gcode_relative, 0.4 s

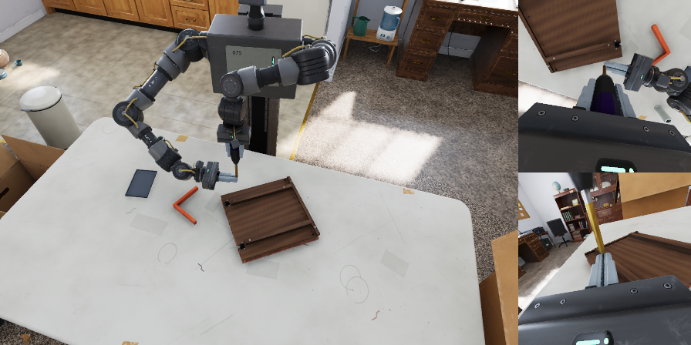R 470 -35 125, 0 100 -6, 100 0 0, 2. L 472 -25 273, 0 0 -100, 0 -100 0, 33. Base. Camera 1305 149 1166, -64 -7 -76, -11 99 1

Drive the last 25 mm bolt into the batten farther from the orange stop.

T1 G91 G1 X0.1 Y-0.4 Z0.3 A0.0 B0.0 C0.0 S4.0
T2 G91 G1 X0.7 Y-0.5 Z-5.6 A0.0 B0.0 C0.0 S0.3
